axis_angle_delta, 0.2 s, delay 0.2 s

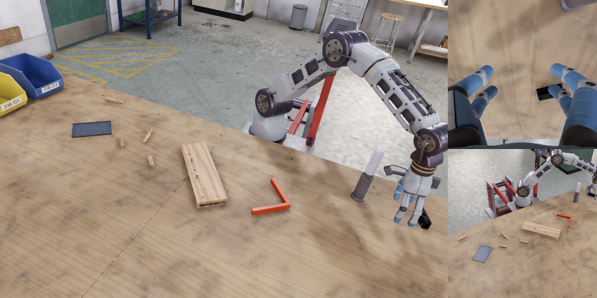R 690 538 85, 0 9 -100, -100 -3 0, 85, tips 18 -51 146, 18 50 147, -18 51 146, -18 -50 147. Base. Camera 1562 265 764, -75 -28 -59, -42 91 9

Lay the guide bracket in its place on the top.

position: -5.8 5.1 -2.3; rotation: -0.30 -0.05 0.95 13.9; gripper: 8.6; thumb: 0.0 0.0 0.1; index: 0.0 0.0 0.0; middle: 0.0 0.0 0.0; ring: 0.0 0.0 0.0
base: 0.0 0.0 0.0
